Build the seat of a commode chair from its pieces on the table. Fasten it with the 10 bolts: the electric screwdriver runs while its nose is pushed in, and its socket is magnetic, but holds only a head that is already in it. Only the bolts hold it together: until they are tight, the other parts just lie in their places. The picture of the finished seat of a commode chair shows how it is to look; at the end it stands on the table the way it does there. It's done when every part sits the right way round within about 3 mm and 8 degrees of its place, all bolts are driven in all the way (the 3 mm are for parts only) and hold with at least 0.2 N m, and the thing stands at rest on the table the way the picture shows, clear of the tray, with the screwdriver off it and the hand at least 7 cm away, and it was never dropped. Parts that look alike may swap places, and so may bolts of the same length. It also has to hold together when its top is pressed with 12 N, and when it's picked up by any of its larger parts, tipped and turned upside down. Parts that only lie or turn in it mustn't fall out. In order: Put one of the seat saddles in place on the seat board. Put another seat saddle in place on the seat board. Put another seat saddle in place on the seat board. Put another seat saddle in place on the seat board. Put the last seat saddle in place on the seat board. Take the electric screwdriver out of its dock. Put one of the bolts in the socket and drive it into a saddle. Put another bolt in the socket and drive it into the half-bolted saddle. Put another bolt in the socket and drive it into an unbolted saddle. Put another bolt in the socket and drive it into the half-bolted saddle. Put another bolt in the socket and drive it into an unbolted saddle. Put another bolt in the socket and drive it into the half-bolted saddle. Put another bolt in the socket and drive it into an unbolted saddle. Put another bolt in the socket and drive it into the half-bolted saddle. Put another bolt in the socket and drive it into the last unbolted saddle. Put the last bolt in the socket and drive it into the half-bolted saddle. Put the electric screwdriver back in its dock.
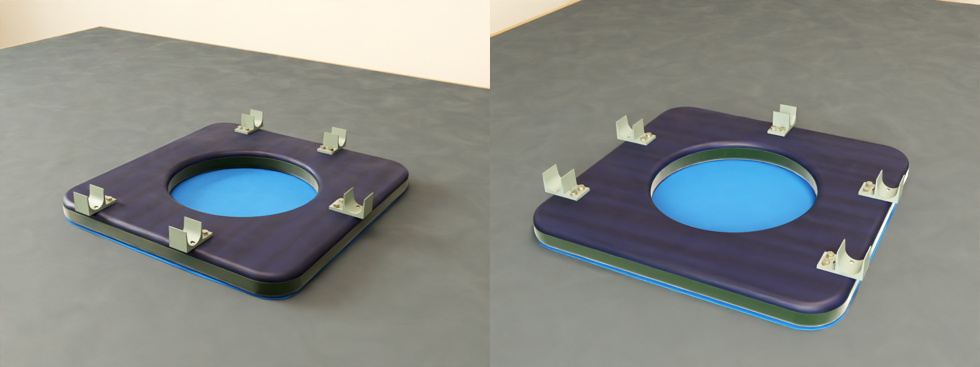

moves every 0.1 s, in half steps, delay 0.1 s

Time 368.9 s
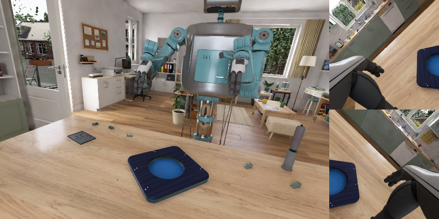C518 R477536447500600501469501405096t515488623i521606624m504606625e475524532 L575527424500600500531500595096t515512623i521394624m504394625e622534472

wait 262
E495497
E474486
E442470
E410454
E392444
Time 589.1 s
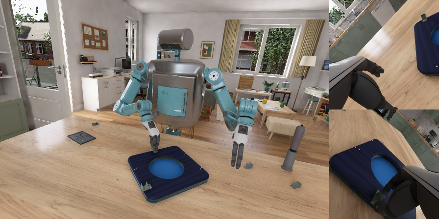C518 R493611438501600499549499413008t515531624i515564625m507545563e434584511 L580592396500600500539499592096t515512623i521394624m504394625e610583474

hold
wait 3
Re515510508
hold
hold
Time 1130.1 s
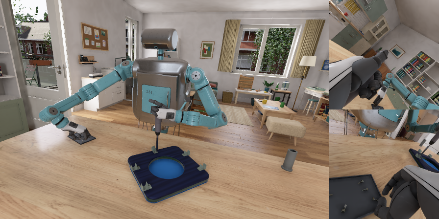C518 R389618455500597526599497510000t518536606i519558608m506544574e384558502 L485558444421492561561504579000t565405580i522467565m505470561e588584482

hold
hold
hold
L500500500
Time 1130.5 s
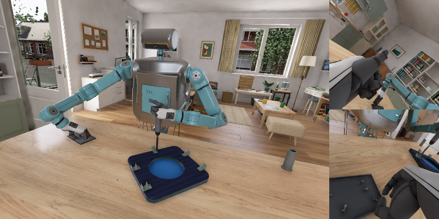C518 R389618455500597526599497510000t518536606i519558608m506544574e384558502 L485558444422491561561504579000t565405580i522467565m505470561e587584482

hold
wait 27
L500496500
L500492500
hold
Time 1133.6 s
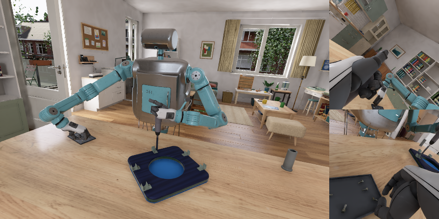C518 R389618455500597526599497510000t518536606i519558608m506544574e384558502 L485557444422491561561504579000t565405580i522467565m505470561e587584482

L500498500
L500502500
L500504500
L500504500
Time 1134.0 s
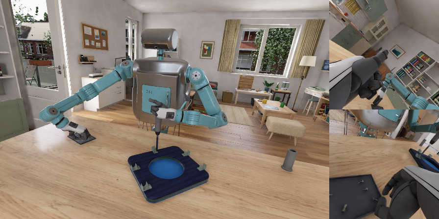C518 R389618455500597526599497510000t518536606i519558608m506544574e384558502 L485558444422491561561504579000t565405580i522467565m505470561e587584482

L500504500
L500506500
L500506500
L500504500
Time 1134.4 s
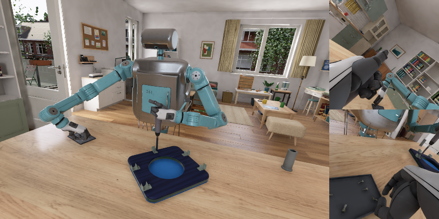C518 R389618455500597526599497510000t518536606i519558608m506544574e384558502 L485559444422491561561504579000t565405580i522467565m505470561e587584483

L500504500
L500504500
L500504500
L500498500
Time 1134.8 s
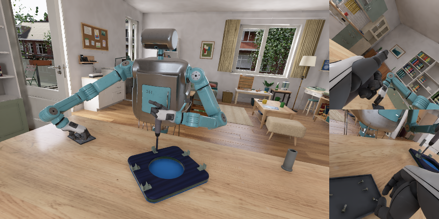C518 R389618455500597526599497510000t518536606i519558608m506544574e384558502 L485559444421491561561504579000t565405580i522467565m505470561e587584483

hold
hold
hold
hold
L500500500
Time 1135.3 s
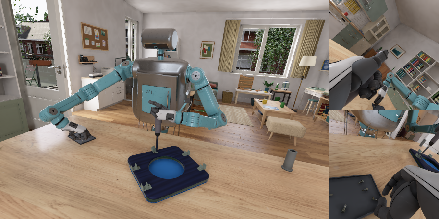C518 R389618455500597526599497510000t518536606i519558608m506544574e384558502 L485559444422491561561504579000t565405580i522467565m505470561e587584483

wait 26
L500502500
L500508500
L500512500
L500512500
L500510500
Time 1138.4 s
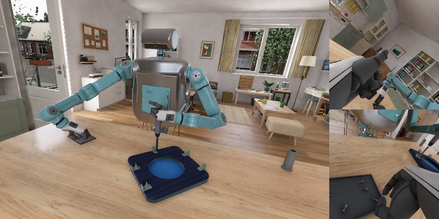C518 R389618455500597526599497510000t518536606i519558608m506544574e384558502 L485560444421492561561505579000t565405580i522467565m505470561e587585483

hold
L500508500
L500508500
hold
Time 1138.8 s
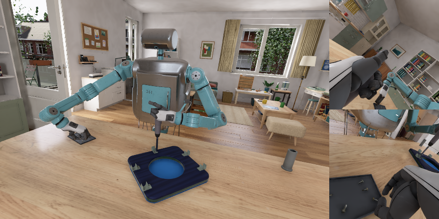C518 R390618455500597526599497510000t518536606i519558608m506544574e384558502 L485561444421493561561505579000t565405580i522467565m505470561e587585483

L500510500
hold
hold
hold
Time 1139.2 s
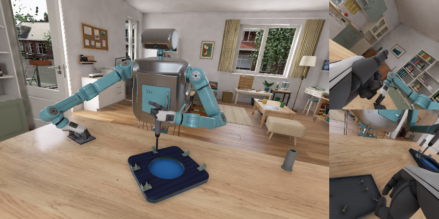C518 R390618455500597526599497510000t518536606i519558608m506544574e384558502 L485561444421493561561505579000t566405580i522467565m505470561e587585483

L501508497
L501510497
hold
L500508500
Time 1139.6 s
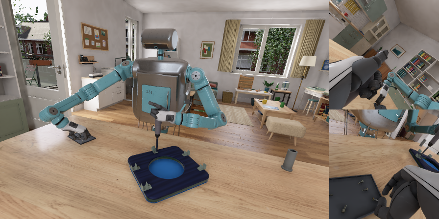C518 R389618455500597526599497510000t518536606i519558608m506544574e384558502 L485561444421493561561505579000t566405580i522467565m505470562e587585483

hold
L500510500
hold
hold
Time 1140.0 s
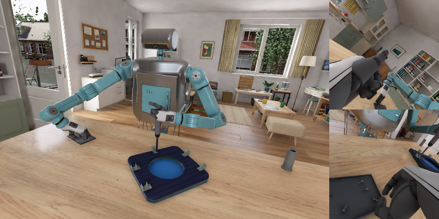C518 R389618455500597526599497510000t518536606i519558608m506544574e384558502 L485561444421493561561505579000t566405580i522467565m505470561e587585483

hold
hold
hold
L500510500
